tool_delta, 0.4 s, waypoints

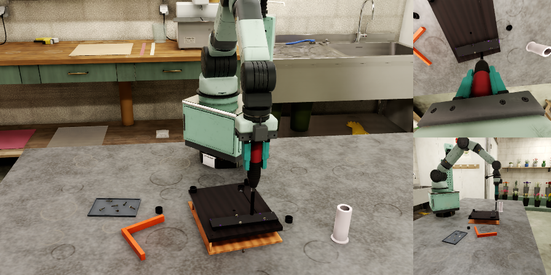R 122 468 899, 1 100 -4, 99 0 17, 34. Camera 712, 0 40 92, 100 0 0

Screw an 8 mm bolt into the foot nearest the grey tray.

R504472518501500511466
